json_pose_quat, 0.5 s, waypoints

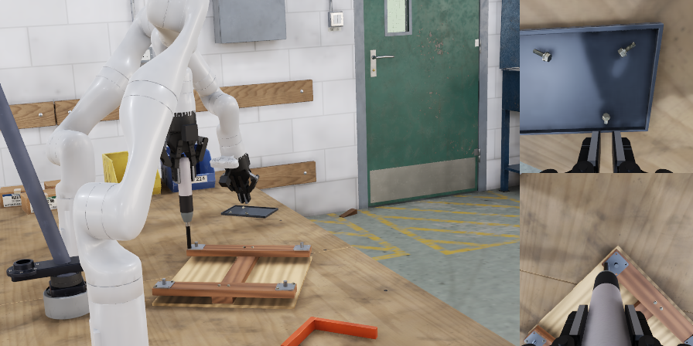R 304 172 229, 0 2 -100, 97 26 0, 32. L 583 597 43, 23 21 -95, -68 73 0, 10. Camera -75 -1509 584, 31 93 -21, 94 -33 -5
{"right": {"position": [0.304, 0.172, 0.229], "rotation": [0.005, -0.608, -0.794, -0.006], "gripper": 0.032}, "left": {"position": [0.583, 0.597, 0.043], "rotation": [0.148, -0.361, 0.919, 0.056], "gripper": 0.010}}

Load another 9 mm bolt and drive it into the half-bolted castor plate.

{"right": {"position": [0.304, 0.171, 0.224], "rotation": [0.005, -0.608, -0.794, -0.003], "gripper": 0.000}}
